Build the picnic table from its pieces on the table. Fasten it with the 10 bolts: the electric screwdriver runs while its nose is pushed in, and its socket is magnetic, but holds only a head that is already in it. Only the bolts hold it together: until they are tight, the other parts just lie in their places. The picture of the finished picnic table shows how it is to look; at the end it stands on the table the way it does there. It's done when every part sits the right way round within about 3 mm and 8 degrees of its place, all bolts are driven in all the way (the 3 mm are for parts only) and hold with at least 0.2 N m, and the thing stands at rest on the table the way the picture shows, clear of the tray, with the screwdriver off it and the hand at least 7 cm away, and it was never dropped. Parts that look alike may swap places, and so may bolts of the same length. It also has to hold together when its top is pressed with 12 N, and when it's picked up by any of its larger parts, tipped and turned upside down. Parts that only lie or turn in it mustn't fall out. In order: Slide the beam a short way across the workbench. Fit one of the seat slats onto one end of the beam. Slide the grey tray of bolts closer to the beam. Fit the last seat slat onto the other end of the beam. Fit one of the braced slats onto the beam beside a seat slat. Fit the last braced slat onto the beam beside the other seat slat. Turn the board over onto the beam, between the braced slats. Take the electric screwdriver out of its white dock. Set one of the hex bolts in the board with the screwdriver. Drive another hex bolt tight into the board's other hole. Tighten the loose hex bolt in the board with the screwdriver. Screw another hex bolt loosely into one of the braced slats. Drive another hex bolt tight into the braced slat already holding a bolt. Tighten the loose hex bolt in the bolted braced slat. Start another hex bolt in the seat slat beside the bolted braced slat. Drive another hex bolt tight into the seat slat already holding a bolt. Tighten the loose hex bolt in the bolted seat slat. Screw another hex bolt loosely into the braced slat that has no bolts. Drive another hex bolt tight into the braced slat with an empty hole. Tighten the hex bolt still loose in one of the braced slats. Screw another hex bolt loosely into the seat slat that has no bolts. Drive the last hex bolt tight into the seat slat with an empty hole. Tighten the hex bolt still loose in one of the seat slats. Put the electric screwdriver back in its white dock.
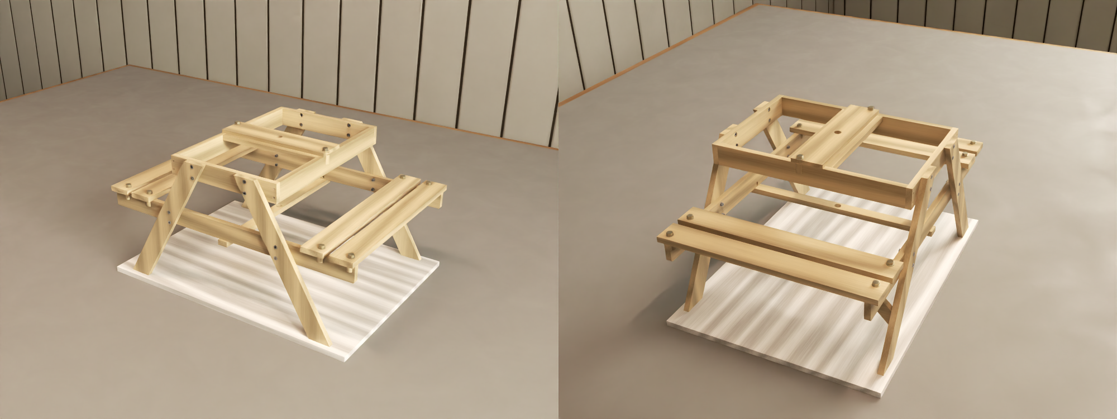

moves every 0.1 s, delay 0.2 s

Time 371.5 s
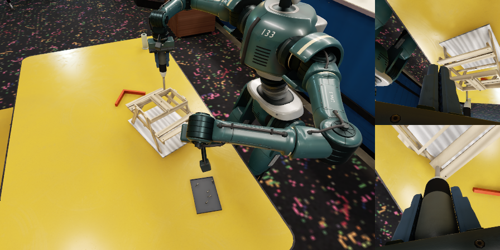C545 R468656507500600500403500476036e497606576 L510646382509581558401500515001e580605342

R499502500500464500500
R500502500500463500500
R501499500500465501500
R501500501500469501500e501497501
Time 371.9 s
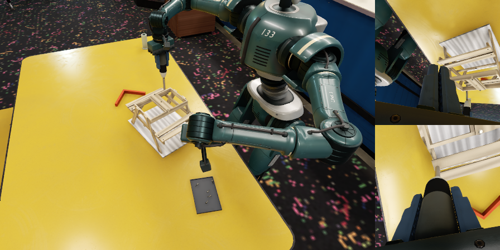C545 R468657506501600500429500430036e497607576 L510646382509581558401500515001e580605342

hold
R499500502500507500500
R499500502500525500500
R498500501501533500500
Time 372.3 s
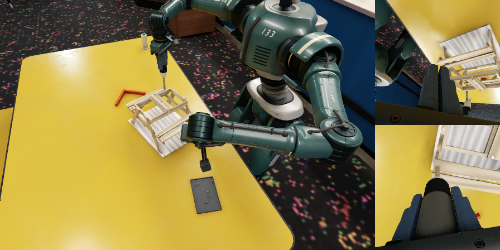C545 R469657506500600499455499411036e498606577 L510646382509581558401500515001e580605342

R498500499501536500500
R499500498501537500500
R501500498501535501500
R502500499500531501500
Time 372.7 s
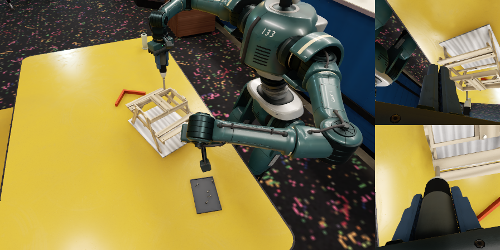C545 R468657506501600499422500437036e498607577 L510646382509581558401500515001e580605342

R501500500500522501500e501497502
R500500501500511500500
hold
hold
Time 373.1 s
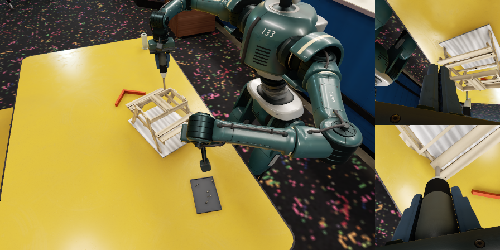C545 R469657506500600500402500479036e497606577 L510647382509581558401500515001e580605342

hold
hold
hold
hold
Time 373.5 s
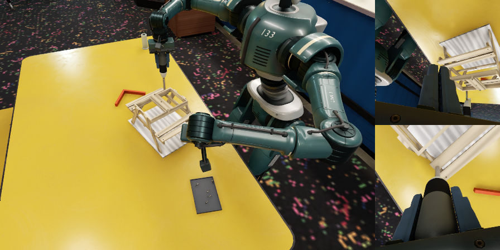C545 R469657506500600500402500480036e497606577 L510646382509581558401500515001e580605342

hold
R500501501
R500502501
R500504501
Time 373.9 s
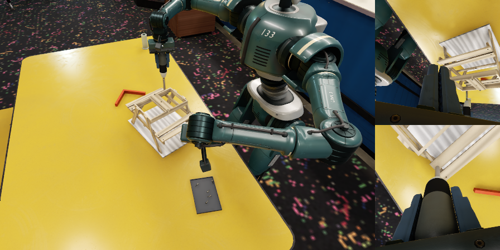C545 R469657506500600500402500480036e497606577 L510646382509581558401500515001e580605342

R500505501
hold
hold
R500504501
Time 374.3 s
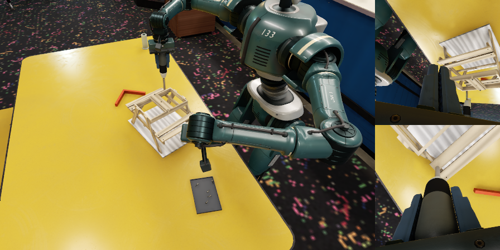C545 R469658507500600499402500480036e498607577 L510646382509581558401500515001e580605342

hold
hold
hold
hold
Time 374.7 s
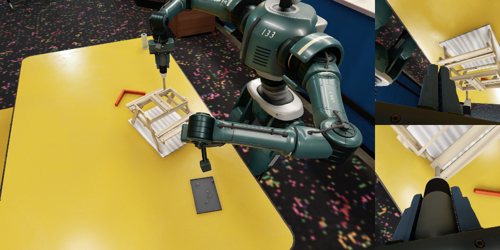C545 R469658507500600499402500480036e498607577 L510646382509581558401500515001e580605342

hold
R500503500
hold
R500504501
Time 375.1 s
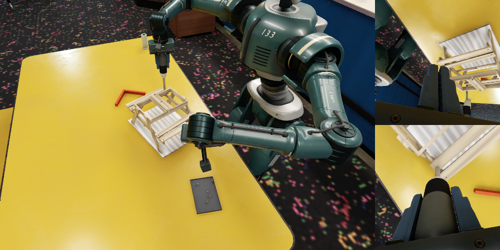C545 R469658507500600499402500480036e498607577 L510646382509581558401500515001e580605342

hold
hold
hold
R499504500
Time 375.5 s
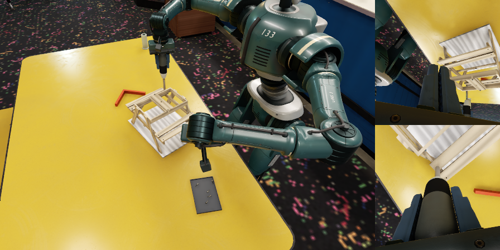C545 R469658507500600499402500480036e498607577 L510646382509581558401500515001e580605342

hold
hold
R500503501
hold
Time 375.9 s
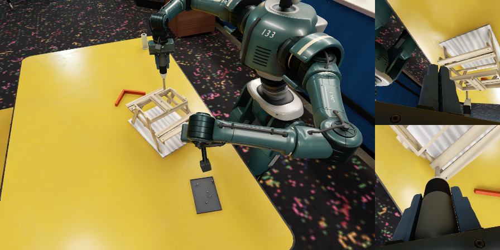C545 R468658506500600500402500480036e497607577 L510646382509581558401500515001e580605342

hold
hold
R500504500
hold
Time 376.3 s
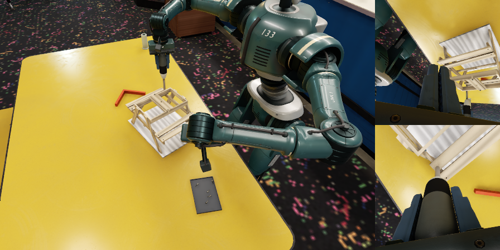C545 R468658507500600499402500480036e498607577 L510646382509581558401500515001e580605342

hold
hold
hold
R500504501
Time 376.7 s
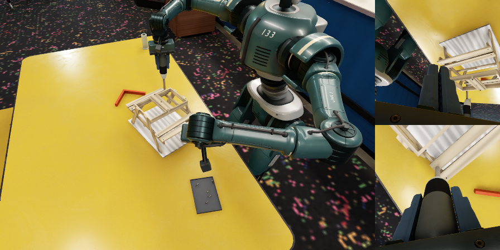C545 R469659506500600500402500480036e497607577 L510646382509581558401500515001e580605342

hold
hold
hold
hold
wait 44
